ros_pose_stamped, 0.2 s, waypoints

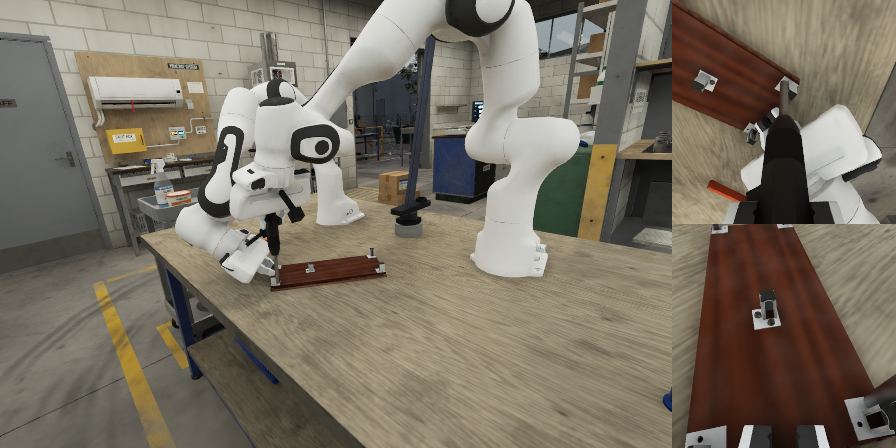R 534 -72 790, -58 59 -56, 71 71 1, 14. L 554 -1 949, 1 -30 -95, 100 0 0, 28. Camera 923 667 1168, -62 -72 -30, -74 67 -7
right_pose: {position: {x: 0.5337, y: -0.0719, z: 0.7903}, orientation: {x: -0.337, y: -0.817, z: -0.181, w: 0.431}}
right_gripper: {position: 0.0138}
left_pose: {position: {x: 0.5536, y: -0.0013, z: 0.9493}, orientation: {x: 0.698, y: 0.700, z: -0.105, w: 0.109}}
left_gripper: {position: 0.0283}

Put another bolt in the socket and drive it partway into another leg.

right_pose: {position: {x: 0.5322, y: -0.0721, z: 0.7864}, orientation: {x: -0.337, y: -0.817, z: -0.180, w: 0.431}}
left_pose: {position: {x: 0.5528, y: -0.0012, z: 0.9461}, orientation: {x: 0.698, y: 0.700, z: -0.105, w: 0.108}}
left_gripper: {position: 0.0000}
